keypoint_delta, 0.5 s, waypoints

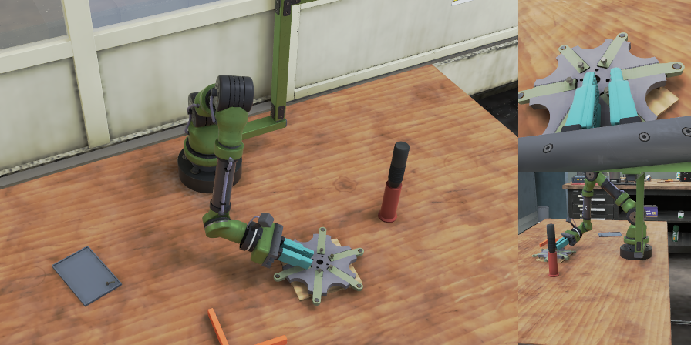R 138 1239 1058, 93 34 -16, -16 0 -99, 16. Camera 1290, 2 68 74, 100 -3 0

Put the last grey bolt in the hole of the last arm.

R491472499497509502499503502
